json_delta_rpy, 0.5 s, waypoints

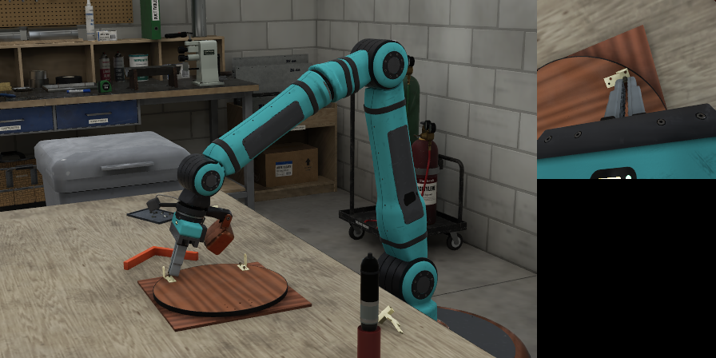R 732 78 37, 31 -4 -95, -14 -99 -1, 6. Camera 1220 1724 644, -39 -89 -23, -91 41 -2

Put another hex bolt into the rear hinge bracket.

{"arm": {"position": {"x": -0.4, "y": -0.4, "z": -2.3}, "grip": 0.03}}
